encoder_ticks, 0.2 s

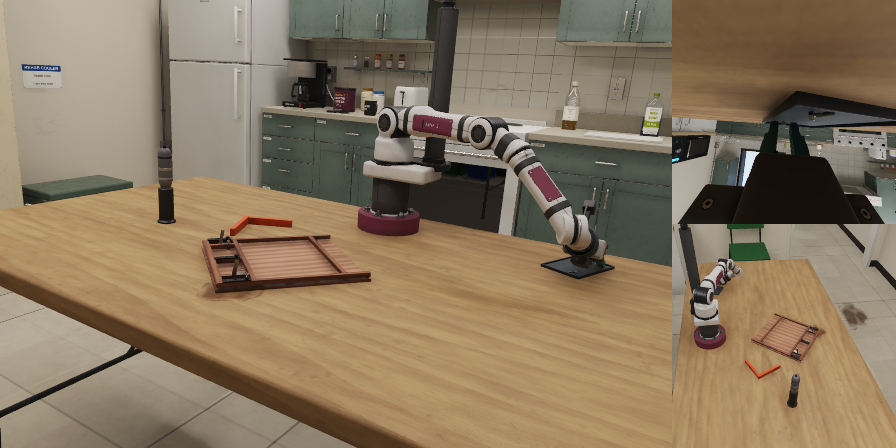R joints -69 83 48 32 96 19, -22 528 17, -87 13 -47, -15 -99 0, 16. Camera 1334 661 406, -82 -51 -26, -54 84 5
1262,2996,2596,2413,3141,2265,16

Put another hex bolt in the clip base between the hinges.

1262,2998,2594,2413,3141,2265,10
